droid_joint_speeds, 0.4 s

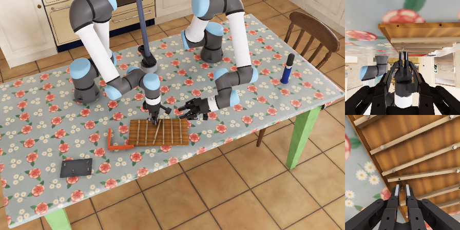R joints 18 13 126 139 90 153, 453 -153 799, 1 0 -100, 70 -71 1, 12. L joints 10 32 105 104 26 54, 512 -17 853, -39 -84 -37, 90 -43 1, 48. Camera 1603 -565 2151, -62 28 -73, 42 91 -1

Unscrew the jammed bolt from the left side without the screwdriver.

[0.00, 0.00, 0.00, 0.00, 0.00, 0.00, 1.00, 0.00, 0.00, 0.00, 0.00, 0.00, 0.00, 0.44]
